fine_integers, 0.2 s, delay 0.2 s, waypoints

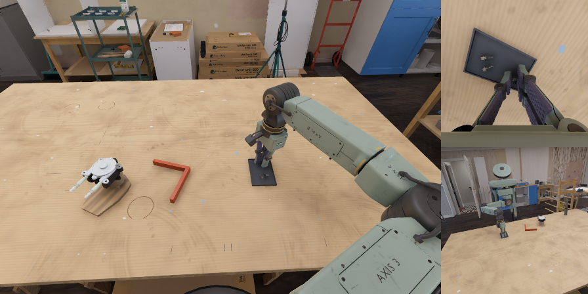R 731 -166 23, 7 4 -100, 91 42 8, 11. Base. Camera 239 -3 553, 73 -3 -68, -4 -100 0
73131,-16572,2348,16747,26130,1050,1081,0,0,0

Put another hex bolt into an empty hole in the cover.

73229,-16530,2747,16741,26131,1046,0,0,-38,1
